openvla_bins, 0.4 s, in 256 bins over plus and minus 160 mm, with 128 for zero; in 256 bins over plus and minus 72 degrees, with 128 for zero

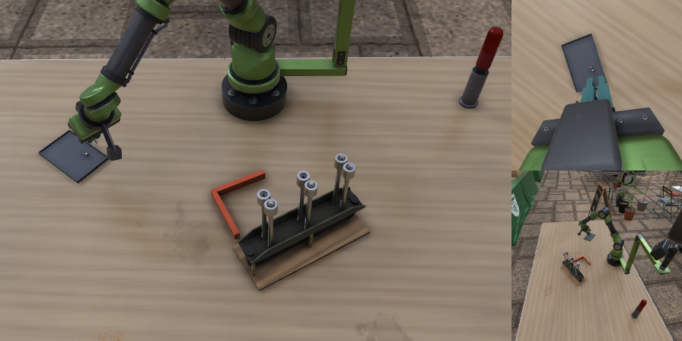R -367 -82 1176, -36 23 90, 73 -53 43, 8. Camera 956, -2 -63 -78

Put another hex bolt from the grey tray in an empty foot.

164 121 76 132 85 88 1
